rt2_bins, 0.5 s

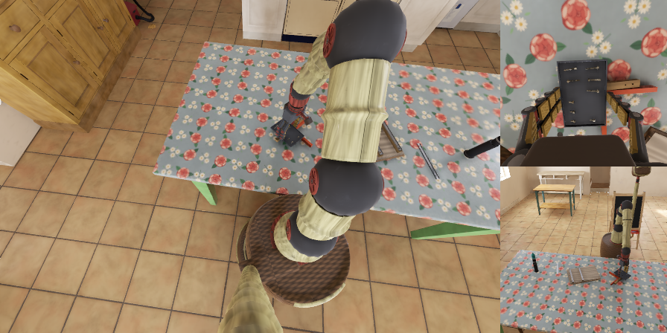R 499 -182 812, 1 0 -100, 38 -93 0, 96. Base. Camera 34 170 1623, 38 -13 -92, -31 -95 0

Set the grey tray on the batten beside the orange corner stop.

0 116 116 126 127 128 134 89 128 128 128
